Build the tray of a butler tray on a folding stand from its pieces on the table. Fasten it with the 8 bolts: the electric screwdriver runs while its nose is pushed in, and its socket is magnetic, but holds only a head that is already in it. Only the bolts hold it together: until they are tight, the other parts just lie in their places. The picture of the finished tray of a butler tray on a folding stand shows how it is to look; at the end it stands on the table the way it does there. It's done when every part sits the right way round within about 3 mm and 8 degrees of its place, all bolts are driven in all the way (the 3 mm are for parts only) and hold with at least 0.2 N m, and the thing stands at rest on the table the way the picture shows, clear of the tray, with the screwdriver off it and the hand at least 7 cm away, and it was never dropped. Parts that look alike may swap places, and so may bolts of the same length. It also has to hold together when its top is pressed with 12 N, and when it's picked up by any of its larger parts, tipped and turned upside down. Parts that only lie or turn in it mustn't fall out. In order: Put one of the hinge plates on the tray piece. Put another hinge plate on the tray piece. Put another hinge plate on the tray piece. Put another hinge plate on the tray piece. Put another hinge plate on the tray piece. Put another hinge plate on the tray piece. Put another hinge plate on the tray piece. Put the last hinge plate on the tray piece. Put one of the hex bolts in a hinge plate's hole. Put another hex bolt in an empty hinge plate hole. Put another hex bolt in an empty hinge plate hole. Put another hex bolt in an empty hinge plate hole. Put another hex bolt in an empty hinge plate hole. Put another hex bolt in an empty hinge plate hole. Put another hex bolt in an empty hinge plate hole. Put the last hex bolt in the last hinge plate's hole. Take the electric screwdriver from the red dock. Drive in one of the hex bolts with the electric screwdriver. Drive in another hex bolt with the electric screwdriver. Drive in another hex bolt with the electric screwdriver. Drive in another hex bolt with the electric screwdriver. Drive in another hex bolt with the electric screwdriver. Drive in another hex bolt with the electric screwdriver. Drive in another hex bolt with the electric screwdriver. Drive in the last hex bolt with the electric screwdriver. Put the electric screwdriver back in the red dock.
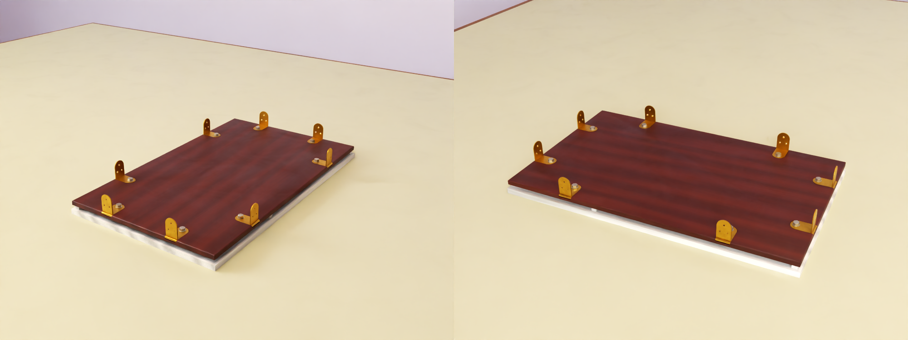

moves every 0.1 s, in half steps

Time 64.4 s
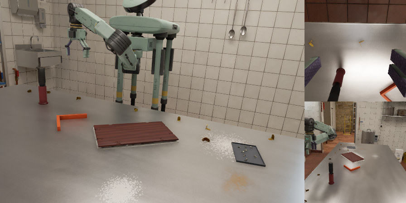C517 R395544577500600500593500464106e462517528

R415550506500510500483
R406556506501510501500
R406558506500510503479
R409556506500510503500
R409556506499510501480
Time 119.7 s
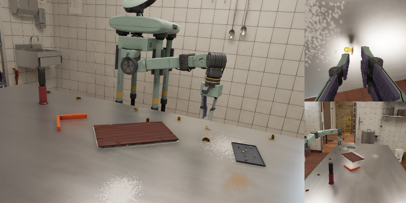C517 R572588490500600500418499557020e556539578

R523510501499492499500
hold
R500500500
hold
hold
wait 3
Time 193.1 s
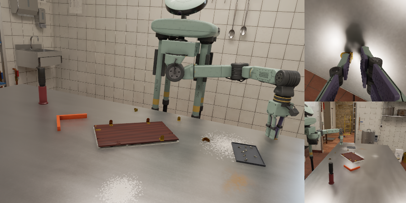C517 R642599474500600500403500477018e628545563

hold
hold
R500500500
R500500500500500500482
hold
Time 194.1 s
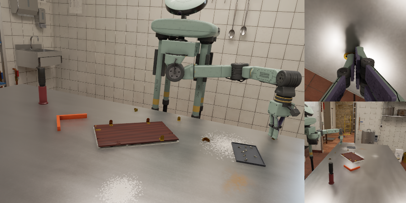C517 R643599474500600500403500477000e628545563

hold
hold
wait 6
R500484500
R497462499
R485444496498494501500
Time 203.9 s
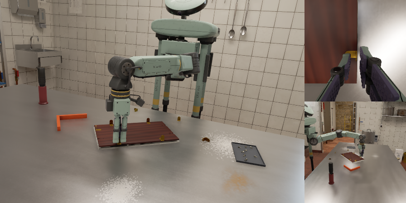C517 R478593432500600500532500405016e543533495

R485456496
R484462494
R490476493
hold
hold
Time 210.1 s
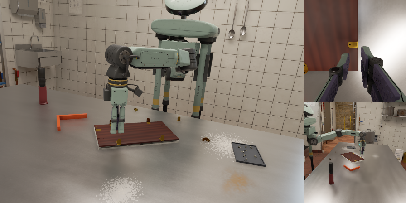C517 R477585433500600500530500405020e542529496

R548494558500512500500
R554494568500516500500
R563496577503516501500
R564496579503516501500
R564498579502518499500
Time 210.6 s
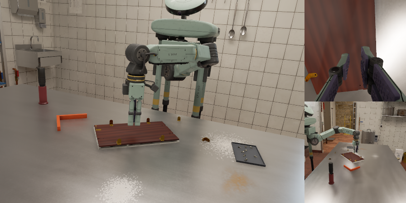C517 R491583451500600499518499402020e566522503

R563498581502518499500
R565502582503518501500e588504540
R568502579504518500500e589528537
R568500579504518498500
R567496582502518499500e578510553
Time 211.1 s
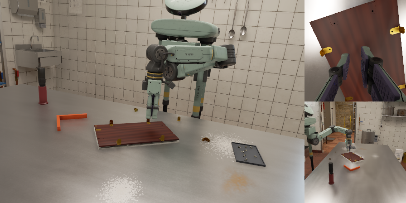C517 R509583472499600499502499400020e589523514

R565494581502518499500
R564498579502516499500
R560500576502516499500
R561504578502518499500
R557506573504518498500e556522562
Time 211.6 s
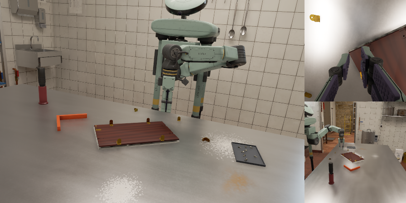C517 R525583493500600499486498401020e608524532

R554512566504516498500
R550516559502514499500
R544520548502512499500
R535522539502510499500e528504549
R522518525503506501500
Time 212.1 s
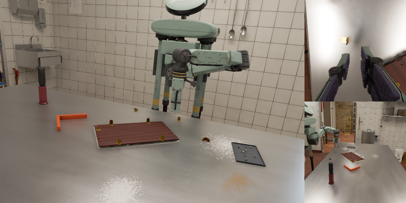C517 R537587507500600499474499403020e619529547

R513510514
R507504506502502499500
R503500501
R500500500
hold
hold
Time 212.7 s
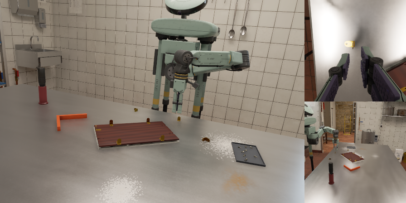C517 R539589509500600500472500404020e620529549

hold
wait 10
R504508500500500500496
R512522501
R516534502498502501495
R513536501
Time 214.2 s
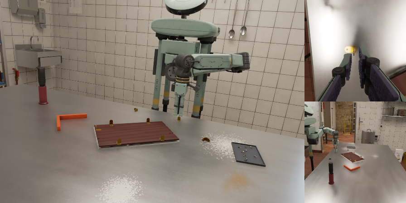C517 R542594509500600500472500404013e622531551

R509530500
R504524500
R503518501
R500510500
R498504501500500500503
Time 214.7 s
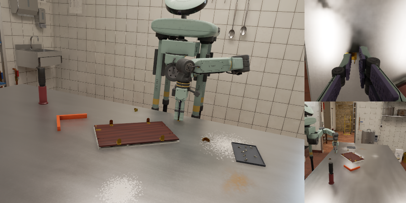C517 R542599509500600500472499404013e623534552

R498502501502500499503
R500502500500500500503
R500500500500500500496
R500500500500500500484
hold
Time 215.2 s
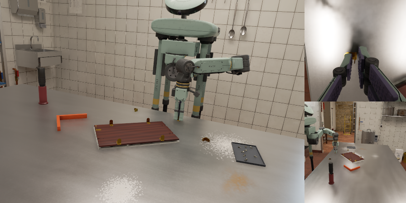C517 R542599509500600500472500404005e622534552

hold
hold
hold
hold
hold
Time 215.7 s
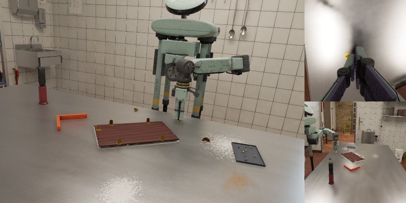C517 R542599509500600500472500404000e622534551

hold
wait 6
R500496500
R498478501
R495458498500502500500
R483442486500508500500
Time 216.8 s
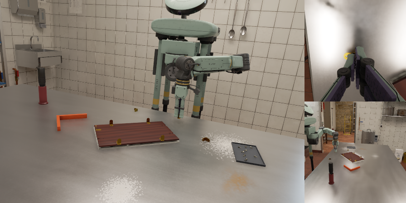C517 R542594509500600500471500404000e622532552

R468438473497514499500
R448444457497520497500
R432454445497524497500
R421472437497526499500e437484408
R418486434496524500500
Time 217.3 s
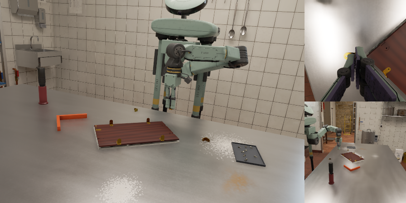C517 R527581497501600498454499411000e610524534

R418494434493524499500
R418494434493526499500
R416500430495526498500
R416506430495524498500e419508431
R415506428495524498500
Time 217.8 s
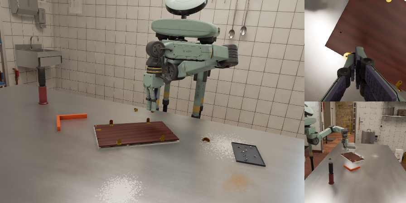C517 R505581479503600494435497424000e589523513

R419504431495524498500
R419502431493526499500
R417500427492526497500
R415500426494524496500
R415500428494524496500
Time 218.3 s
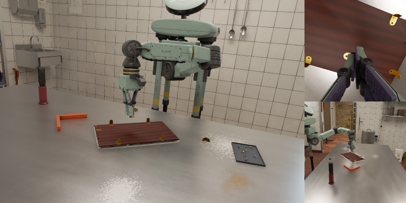C517 R483581461504599490420497441000e564525501

R419500431494526496500
R425502435494526496500
R423508436494526496500
R423516436494524496500
R439534446495520498500
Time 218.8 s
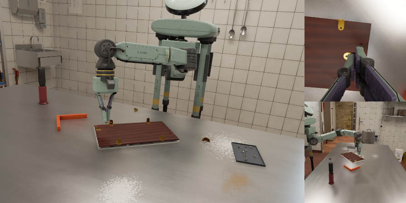C517 R462582444505599486408499461000e538529496

R457548458495516498500
R478550475497510499500
R491542489
R498528496
R502514499
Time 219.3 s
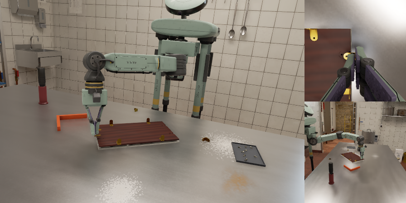C517 R456592438505599484405500468000e530536495

R502506499
R502502499
hold
hold
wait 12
R503502501
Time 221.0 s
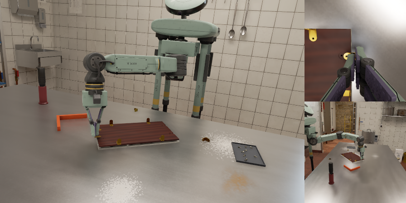C517 R456593438505599484405500468000e530536495

R508506503
R511510504
R510510502
R505510502
R503508501
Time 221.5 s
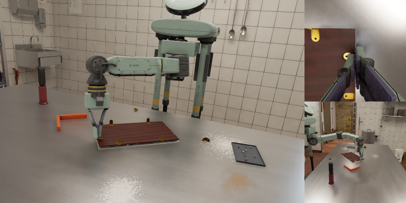C517 R458595439505599484405500468000e533536495

R502506499
hold
R500502500499500498500
hold
hold
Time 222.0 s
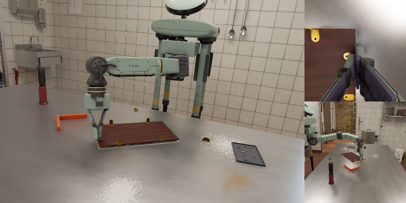C517 R458596439506598484405500468000e533537494

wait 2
R501502502
R502502504
R502502504503500501500
R501502502508500503500
R500500500513500505500
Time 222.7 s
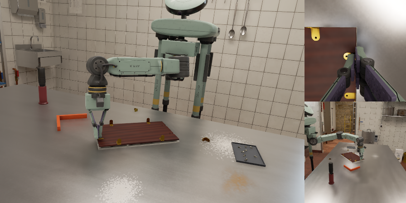C517 R458596439504599487405500468000e533537494

R499500498518500505500
R501500497518500505500
R501500497516500506500
R503502497
R504500498503500501500
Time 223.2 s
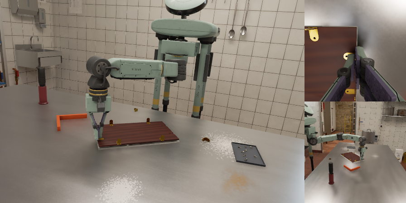C517 R459596439500600500405500468000e530540494

R504500498
R504500498
R504500498500500500500
hold
hold
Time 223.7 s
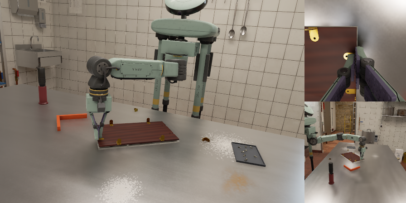C517 R459596439500600500405500468000e530540494

hold
hold
hold
R504502498
R502504499
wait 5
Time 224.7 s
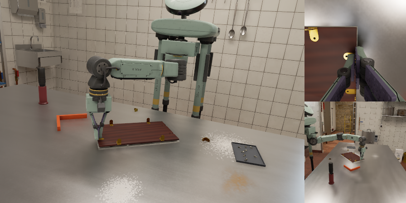C517 R459596439500600500405500468000e530540494

R504504498500500500514
hold
R502500499500500500508
R500490500
R499476503500500500496
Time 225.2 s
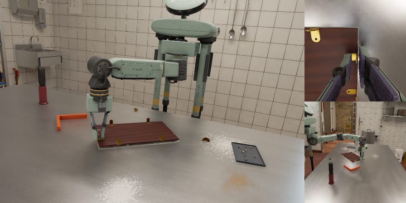C517 R459595438500600500405500468013e531540494

R499458507
R499452512500500500505
R499460512
R498474510
R497486508
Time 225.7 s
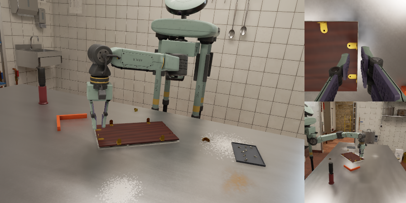C517 R459585441500600500405500468020e531535495

R498494505
hold
hold
hold
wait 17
R501498508500508500500
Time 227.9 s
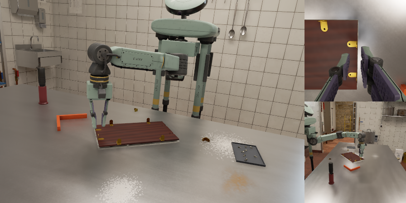C517 R459585442500600500405500469020e531535495

R505496522500518500500
R511494534500528500500
R514494546500534500500
R517496552500540500500
R519494553502540499503
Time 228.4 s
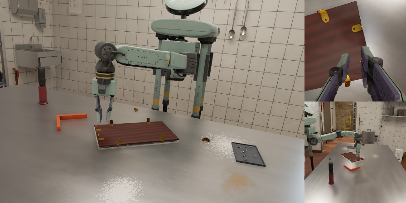C517 R462584452499600499400499498020e540533495

R521496552502540499500
R517500547502538499500
R513502549502540499496e530508500
R511500550502540499495
R514500551502538499500
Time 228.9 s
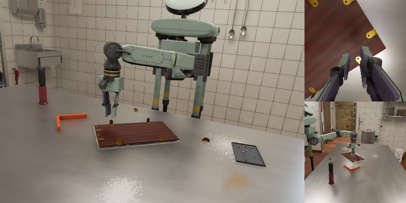C517 R466583466500600499406500533017e550533495

R519500553502538499500
R519498553502540499500
R519498553500540500500
R517498552500538500500
R515498553502540499503
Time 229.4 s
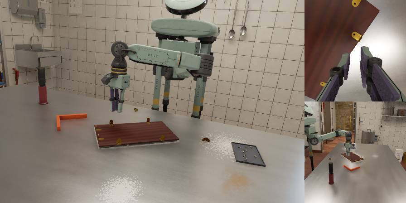C517 R471583480500600499424500565017e559533497

R515498553502540499500
R514498551502538499497
R516500550502538499500
R515500548502538499500
R518500549502540499500
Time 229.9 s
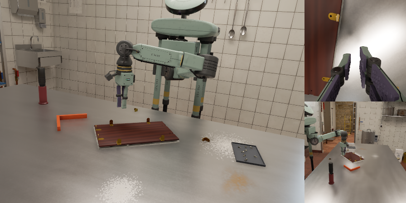C517 R475583493500600500452500588015e564534498

R520500550502540499500
R519500553500540500500
R517502554500540500500e513516501
R517502552502538499500
R517502552502540499503e511504504
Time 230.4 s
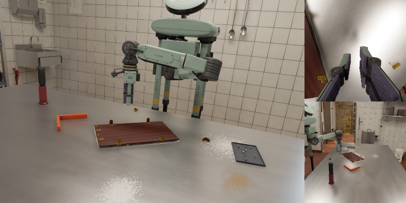C517 R480583507500600500486500599015e568537499

R517500552502540499500e511492506
R515500553502540499496
R514502551500538500500
R514506551500538500500
R513508549502540499500
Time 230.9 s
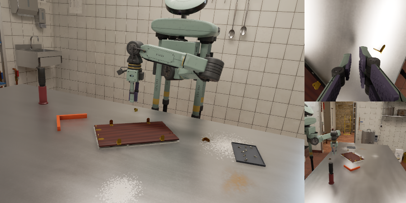C517 R484583521499600499523501597013e570537499

R512514547502540499500
R514516546502538499500
R516516545500538500500
R515516539500534500503
R511518530502528499500
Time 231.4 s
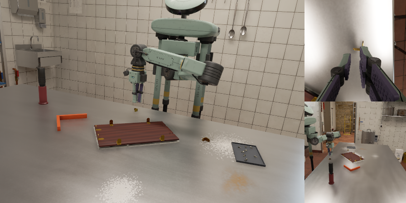C517 R487588532499600499554501584017e570542498

R508514518502518499497
R504508509
R502502504500502500500
hold
hold
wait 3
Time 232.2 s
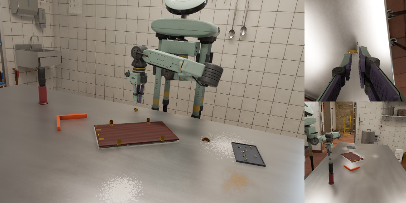C517 R488589534500600500559500581012e570543498

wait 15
R499506503
R494520507500502500500
R492532512
R492536512500502500500
R497530508
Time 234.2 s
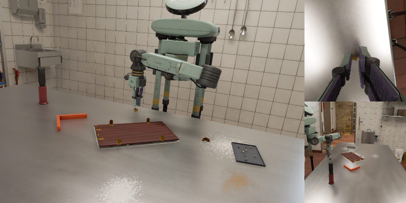C517 R487595536500600500560500580012e568546497

R500524500
R506516495
R509506491
R511502491
R511502491
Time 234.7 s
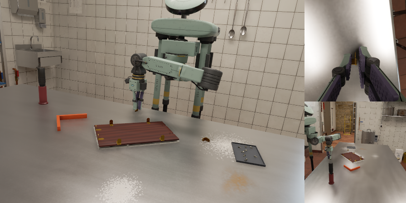C517 R488598535500600500560500580012e570548498

R510502493
R508502494
R506502495
R505502496
R503500497
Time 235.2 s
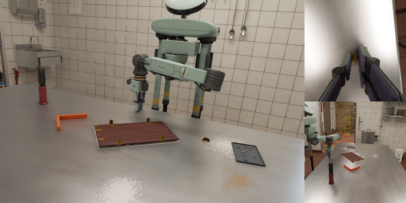C517 R490599533500600500560500580012e573549499

hold
R502500499
R500500500500500500488
hold
hold
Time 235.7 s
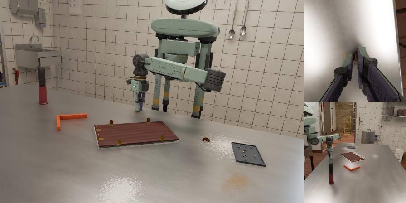C517 R491599533500600500560500580003e574549499

hold
hold
hold
hold
hold
